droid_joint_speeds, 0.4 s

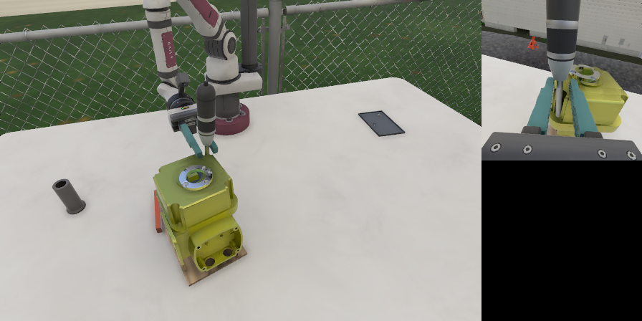R joints 43 34 142 93 95 -28, 408 -110 206, 96 24 -15, 25 -97 4, 24. Camera 866 -125 561, -74 15 -65, 22 97 -4

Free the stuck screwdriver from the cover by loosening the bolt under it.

[-0.02, 0.00, 0.03, 0.05, 0.03, -0.04, 1.00]
